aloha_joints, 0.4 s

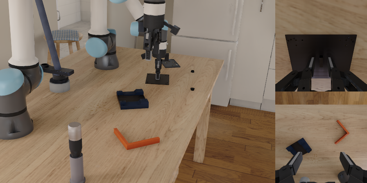R joints 13 4 93 97 90 13, 534 -172 300, 0 0 -100, 0 -100 0, 85. L joints -8 1 143 144 90 7, 411 336 30, -1 1 -100, -26 97 1, 31. Camera 890 -1311 658, -31 86 -39, 94 35 2
[-0.147, 0.021, 2.495, 2.511, 1.571, 0.117, 0.36, 0.228, 0.067, 1.623, 1.691, 1.571, 0.229, 1.00]

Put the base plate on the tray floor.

[-0.151, 0.018, 2.502, 2.522, 1.565, 0.113, 0.00, 0.228, 0.067, 1.623, 1.690, 1.571, 0.228, 1.00]
